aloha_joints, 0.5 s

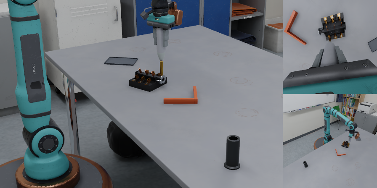R joints 34 -5 107 0 78 -24, 510 -299 180, 0 0 -100, 16 99 0, 36. Base. Camera -1161 -1178 764, 79 47 -40, 49 -87 -3
[0.587, -0.091, 1.875, -0.002, 1.354, -0.422, 0.33, 0.000, 0.000, 0.000]

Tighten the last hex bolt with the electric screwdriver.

[0.588, -0.084, 1.890, -0.001, 1.340, -0.424, 0.00, 0.000, 0.000, 0.000]
